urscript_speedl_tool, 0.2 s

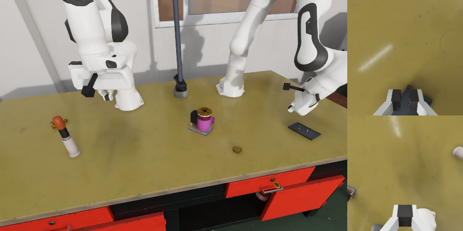R -243 271 531, 0 100 0, -99 0 10, 0. L 540 443 683, -41 88 26, 49 -3 87, 10. Camera 563, -2 56 83, 100 4 0

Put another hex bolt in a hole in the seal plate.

speedl(in_tool([0.000, 0.000, 0.000, 0.00, 0.00, 0.00]), a=5) # right
rq_move(254) # right
speedl(in_tool([-0.218, 0.043, -0.009, 0.19, 0.44, -0.14]), a=5) # left
rq_move(222) # left
